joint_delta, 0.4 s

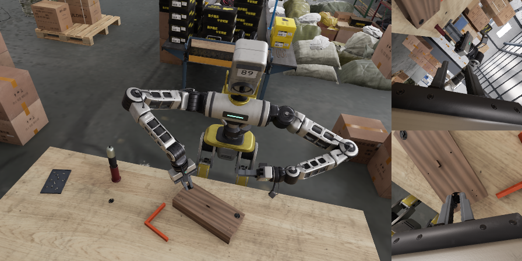R joints 117 49 -128 118 -71 53 13, 383 -147 152, -1 30 -95, 68 -69 -22, 14. L joints 55 73 -75 131 -20 25 28, 331 66 248, 12 -99 -12, 54 -4 84, 34. Torso joints 383. Base. Camera 1078 -28 1077, -75 -12 -65, -21 97 7

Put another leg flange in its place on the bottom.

R433430516466362609643498 L508502499504497499510500 T496 B500500500
